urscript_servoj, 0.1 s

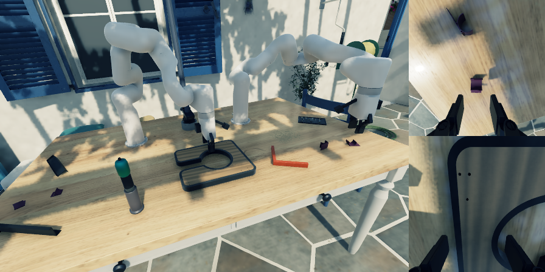R joints 56 15 -3 134 1 32 -37, 328 24 39, 0 0 -100, 100 -2 0, 86. L joints 97 -55 -111 94 -55 71 -116, 545 656 97, -1 0 -100, -92 40 1, 44. Camera 1072 -183 487, -86 22 -46, 29 95 -8
servoj([0.9699, 0.2561, -0.0464, 2.3381, 0.0235, 0.5524, -0.6474]) # right
rq_move(9) # right
servoj([1.6861, -0.9646, -1.9416, 1.6420, -0.9549, 1.2344, -2.0233]) # left
rq_move(130) # left

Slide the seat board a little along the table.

servoj([0.9669, 0.2749, -0.0441, 2.3386, 0.0251, 0.5334, -0.6495]) # right
rq_move(123) # right
